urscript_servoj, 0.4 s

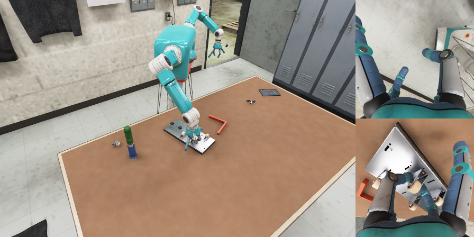R joints 32 111 -82 89 -40 45 -14, 246 -655 49, 10 19 -98, -90 44 0, 17, tips 0 -14 123, 83 0 118, 0 16 123, -86 0 117. L joints 71 107 -95 121 -89 58 -21, 315 491 91, 2 0 -100, 65 -76 1, 42, tips 0 28 124, 96 0 108, 0 -28 123, -92 0 112. Torso joints 407. Base. Camera 311 -1468 895, -15 75 -65, 98 19 0
servoj([0.5568, 1.9401, -1.4255, 1.5538, -0.6919, 0.7784, -0.2368]) # right
rq_move(222) # right
set_thumb([0.000, -0.014, 0.123]) # right
set_index([0.083, 0.000, 0.118]) # right
set_middle([0.000, 0.016, 0.123]) # right
set_ring([-0.086, 0.000, 0.117]) # right
servoj([1.2367, 1.8615, -1.6628, 2.1165, -1.5505, 1.0088, -0.3683]) # left
rq_move(170) # left
set_thumb([0.000, 0.028, 0.124]) # left
set_index([0.096, 0.000, 0.108]) # left
set_middle([0.000, -0.028, 0.123]) # left
set_ring([-0.092, 0.000, 0.112]) # left
set_torso([0.407])
set_base([0.000, 0.000, 0.0000])

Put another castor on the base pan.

servoj([0.5303, 1.9101, -1.4609, 1.4874, -0.4900, 0.7803, -0.3552]) # right
rq_move(252) # right
set_thumb([0.000, -0.009, 0.121]) # right
set_index([0.084, 0.000, 0.118]) # right
set_middle([0.000, 0.010, 0.120]) # right
set_ring([-0.089, 0.000, 0.114]) # right
set_ring([-0.096, 0.000, 0.108]) # left
set_base([0.000, 0.000, -0.0002])
